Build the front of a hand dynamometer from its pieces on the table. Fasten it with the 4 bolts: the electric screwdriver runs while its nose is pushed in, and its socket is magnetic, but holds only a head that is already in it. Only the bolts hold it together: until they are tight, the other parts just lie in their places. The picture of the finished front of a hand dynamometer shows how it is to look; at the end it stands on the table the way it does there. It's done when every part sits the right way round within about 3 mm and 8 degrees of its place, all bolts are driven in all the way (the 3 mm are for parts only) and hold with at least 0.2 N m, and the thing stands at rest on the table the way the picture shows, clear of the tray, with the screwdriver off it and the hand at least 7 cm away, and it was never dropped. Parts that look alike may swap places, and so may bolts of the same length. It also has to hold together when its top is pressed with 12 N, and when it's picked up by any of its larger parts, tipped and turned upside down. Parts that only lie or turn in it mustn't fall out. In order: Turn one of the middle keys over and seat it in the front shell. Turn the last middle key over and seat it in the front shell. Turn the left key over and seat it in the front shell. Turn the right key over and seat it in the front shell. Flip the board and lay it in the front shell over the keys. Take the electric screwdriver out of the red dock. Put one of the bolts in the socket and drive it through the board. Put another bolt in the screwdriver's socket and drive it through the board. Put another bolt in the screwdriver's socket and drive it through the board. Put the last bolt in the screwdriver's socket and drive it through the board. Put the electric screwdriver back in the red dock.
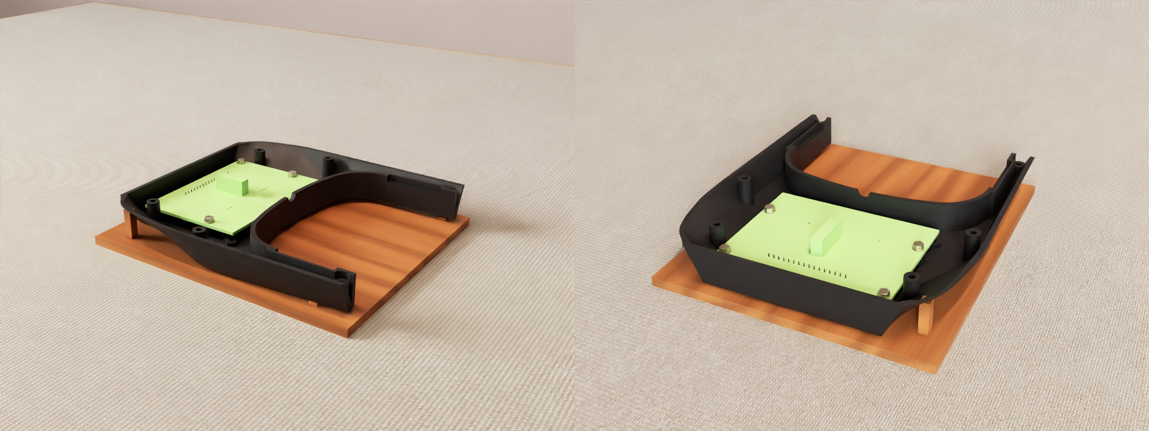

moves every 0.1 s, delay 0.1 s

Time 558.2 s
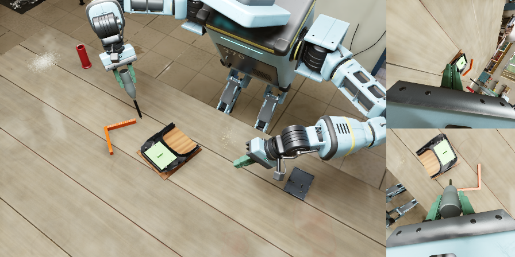C554 R441707451519595477411507455037e421677537 L534729381430571505429430506001e648688392

hold
hold
hold
hold
hold
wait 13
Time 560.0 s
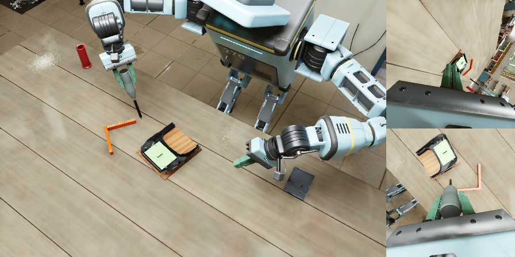C554 R441707451519595477411507455037e421677537 L534729381430571505429430506001e648688392

hold
hold
hold
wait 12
R501498499 L499501501
R502496495501500501500 L497502503500498499500
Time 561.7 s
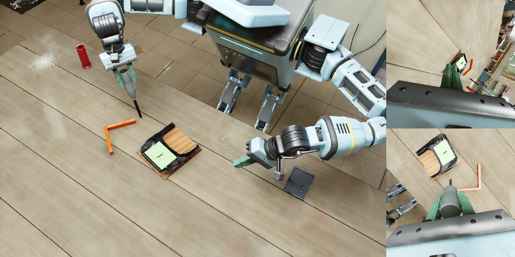C554 R441707451519595477411507455037e421677537 L534729381430571505429430506001e648688392

R503493489502500502500 L493503505501495498500
R506492482503499503500 L487506508502493497500
R508492475504500504500 L482509512503490495500
R511493467505500505500 L477511516504487494500
R513495461506500505500 L474511519504485493500
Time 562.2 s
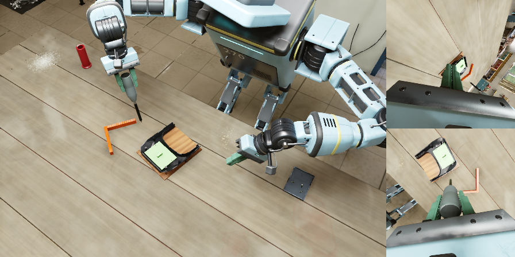C554 R444703442514598483411505455037e421675526 L527732385434575499425434494001e642689389

R513499459507500505500 L473510520503484493500
R512504460506500506500 L473509520503483494500
R511510463506500506500 L474508521503482495500e452501492
R510516468505500505500 L474507521503482495500
R507520476504500504500 L473506521502483495500
